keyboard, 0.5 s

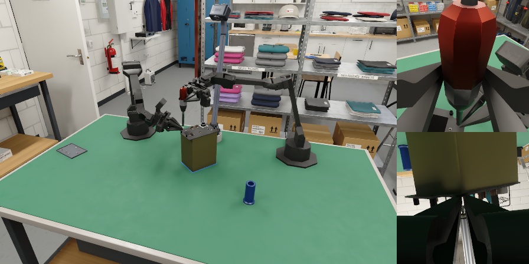R -83 551 1126, 94 29 -18, 21 -6 98, 2. L -67 405 1123, -70 31 -64, -68 -2 74, 33. Camera 1507, 0 45 89, 100 0 0

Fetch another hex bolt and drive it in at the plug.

R> x2 L> d3 f2 w1 j1 x10
